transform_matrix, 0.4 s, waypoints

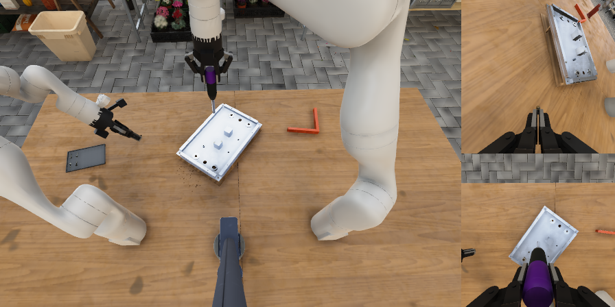R 445 45 328, 1 1 -100, 0 -100 -1, 31. L 383 346 106, -5 -61 -79, -64 -59 50, 2. Camera -94 -2 808, 49 -1 -87, -2 -100 0
right matrix: 1.000 0.001 0.011 0.445 0.001 -1.000 0.009 0.045 0.011 -0.009 -1.000 0.328; gripper: 0.031
left matrix: 0.769 -0.637 -0.054 0.383 -0.529 -0.586 -0.614 0.346 0.360 0.500 -0.788 0.106; gripper: 0.002

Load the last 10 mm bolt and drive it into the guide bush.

right matrix: 1.000 0.001 0.010 0.445 0.001 -1.000 0.009 0.046 0.010 -0.008 -1.000 0.328; gripper: 0.000
left matrix: 0.482 -0.874 -0.068 0.411 -0.530 -0.229 -0.817 0.249 0.698 0.429 -0.573 0.121; gripper: 0.000
